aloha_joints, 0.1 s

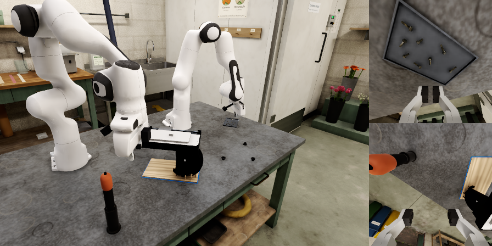R joints 22 -3 -11 132 0 50 -29, 555 -259 268, 0 0 -100, -65 76 0, 56. L joints -44 15 -12 155 21 7 -14, 261 715 56, 3 6 -100, -89 46 0, 7. Camera 1133 -550 649, -69 60 -41, 65 76 2
[-0.765, 0.259, -0.206, 2.705, 0.374, 0.122, -0.239, 0.08, 0.386, -0.050, -0.185, 2.306, -0.008, 0.880, -0.497, 0.70]

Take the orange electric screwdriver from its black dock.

[-0.764, 0.259, -0.207, 2.706, 0.373, 0.122, -0.238, 0.10, 0.336, -0.051, -0.231, 2.305, -0.017, 0.880, -0.584, 0.70]
